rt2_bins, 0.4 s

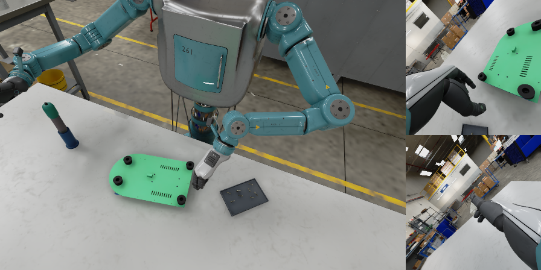R 558 -421 1006, 41 91 -5, 91 -41 -7, 0, tips 64 96 79, 23 81 105, 4 84 111. L 467 168 853, 0 0 -100, -96 26 0, 29, tips 15 -17 124, 16 -77 126, 7 -44 74. Base. Camera 795 252 1490, -61 -19 -77, -37 92 7

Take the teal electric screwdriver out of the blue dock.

0 76 108 94 179 97 131 255 128 128 128 128 128 128 128 128 128 128 128 128 128 128 128 180 128 128 128 128 128 128 128 128 128 128 128 128
